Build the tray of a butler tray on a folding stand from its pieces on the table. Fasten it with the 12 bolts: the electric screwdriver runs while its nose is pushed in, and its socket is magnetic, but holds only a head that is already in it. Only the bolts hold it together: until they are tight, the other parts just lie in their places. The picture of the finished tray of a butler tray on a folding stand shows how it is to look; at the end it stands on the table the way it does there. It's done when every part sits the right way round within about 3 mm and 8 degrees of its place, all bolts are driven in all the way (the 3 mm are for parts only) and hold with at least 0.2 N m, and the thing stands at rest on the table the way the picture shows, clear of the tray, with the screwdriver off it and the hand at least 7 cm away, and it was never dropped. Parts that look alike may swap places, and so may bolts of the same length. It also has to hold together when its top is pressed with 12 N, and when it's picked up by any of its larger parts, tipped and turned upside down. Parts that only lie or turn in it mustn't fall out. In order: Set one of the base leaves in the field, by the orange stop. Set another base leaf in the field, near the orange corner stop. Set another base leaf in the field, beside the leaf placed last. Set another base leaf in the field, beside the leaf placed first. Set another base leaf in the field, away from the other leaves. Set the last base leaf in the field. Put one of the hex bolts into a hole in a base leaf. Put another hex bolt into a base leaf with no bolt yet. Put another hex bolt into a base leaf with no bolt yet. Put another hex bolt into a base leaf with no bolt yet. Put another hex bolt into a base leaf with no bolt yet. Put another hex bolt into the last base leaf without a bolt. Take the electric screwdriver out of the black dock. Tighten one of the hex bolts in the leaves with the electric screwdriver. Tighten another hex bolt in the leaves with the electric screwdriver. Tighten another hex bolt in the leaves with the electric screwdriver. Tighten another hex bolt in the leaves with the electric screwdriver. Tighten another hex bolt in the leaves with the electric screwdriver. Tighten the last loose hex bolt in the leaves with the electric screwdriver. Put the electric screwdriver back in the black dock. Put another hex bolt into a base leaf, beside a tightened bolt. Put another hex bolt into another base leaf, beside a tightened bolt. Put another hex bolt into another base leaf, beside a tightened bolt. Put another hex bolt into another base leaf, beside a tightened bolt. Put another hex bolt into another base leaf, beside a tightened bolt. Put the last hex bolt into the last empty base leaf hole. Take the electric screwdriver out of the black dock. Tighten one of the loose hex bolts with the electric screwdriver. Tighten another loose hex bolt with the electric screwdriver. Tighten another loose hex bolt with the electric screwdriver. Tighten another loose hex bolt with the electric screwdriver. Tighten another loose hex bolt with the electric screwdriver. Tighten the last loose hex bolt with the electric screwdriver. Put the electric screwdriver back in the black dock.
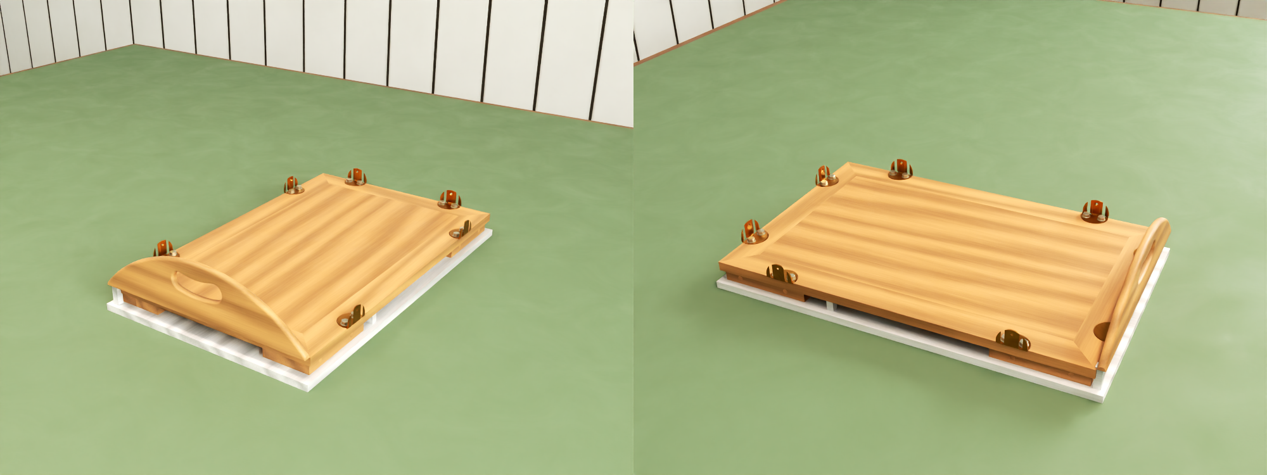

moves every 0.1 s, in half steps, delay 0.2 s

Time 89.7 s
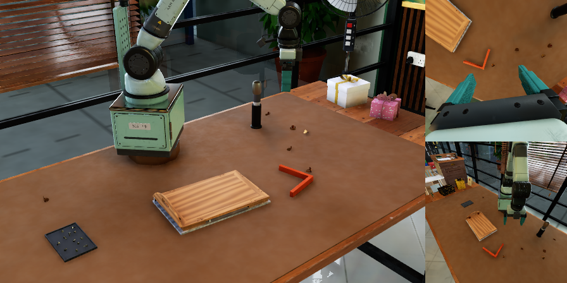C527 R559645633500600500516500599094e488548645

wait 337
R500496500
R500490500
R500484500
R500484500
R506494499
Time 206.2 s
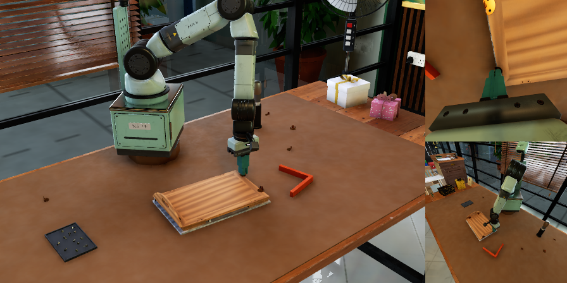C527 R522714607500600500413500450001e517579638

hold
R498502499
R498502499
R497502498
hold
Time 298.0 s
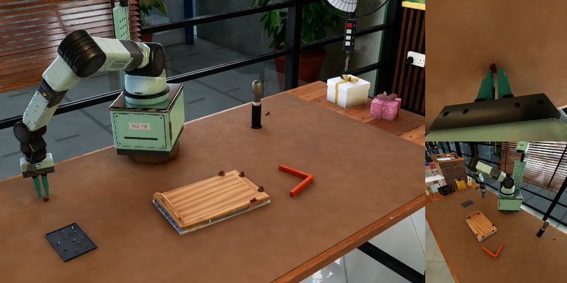C527 R358717584500600500407500464013e410597571

R500508500
R500506500
hold
R500502500
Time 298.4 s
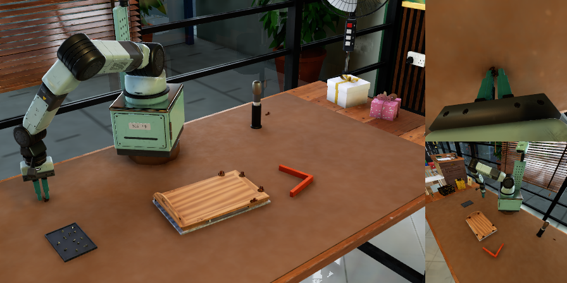C527 R358719584500600500407500464013e409598570

R500502500
hold
R501502498
R500502500500500500487
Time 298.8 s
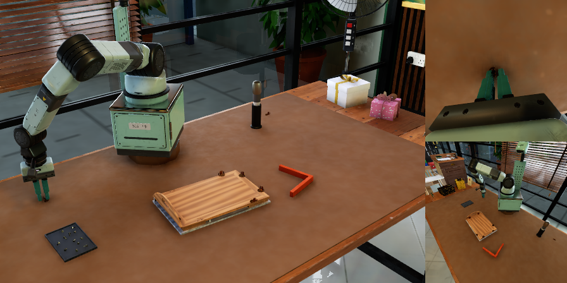C527 R358720584500600500407500464013e409598570

hold
R500500500
hold
hold
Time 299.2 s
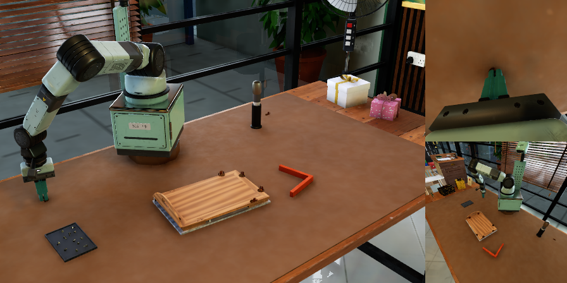C527 R358720584500600500407500464002e409599570

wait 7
R500498500
R500496500
R500492500
R500484500
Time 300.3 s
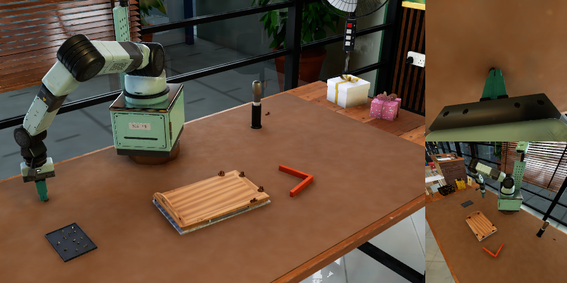C527 R358719583500600500407500464001e409598570

R503476500
R514468498e526478499
R526456494500502500500
R546436486500508500500
